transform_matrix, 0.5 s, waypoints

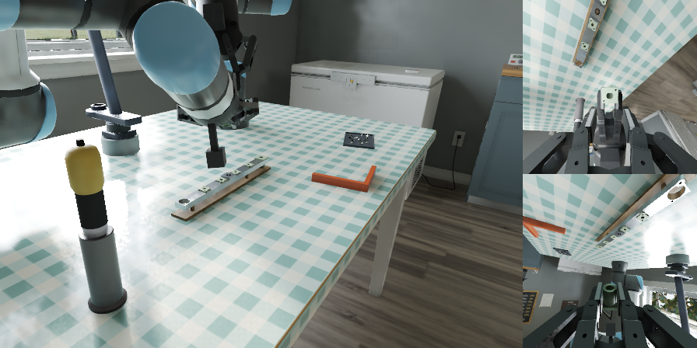R 466 -113 187, -41 78 -48, -85 -52 -12, 19. L 444 -91 245, 36 -36 -86, 84 53 13, 38. Camera 843 -585 342, -49 78 -39, 84 54 3
right matrix: 0.342 -0.847 -0.407 0.466 -0.357 -0.518 0.777 -0.113 -0.869 -0.120 -0.480 0.187; gripper: 0.019
left matrix: -0.407 0.841 0.357 0.444 0.773 0.525 -0.356 -0.091 -0.487 0.132 -0.864 0.245; gripper: 0.038

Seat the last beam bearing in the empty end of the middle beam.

right matrix: 0.341 -0.847 -0.409 0.466 -0.354 -0.518 0.778 -0.113 -0.871 -0.121 -0.477 0.191; gripper: 0.009
left matrix: -0.409 0.841 0.354 0.443 0.773 0.525 -0.355 -0.089 -0.485 0.128 -0.865 0.243
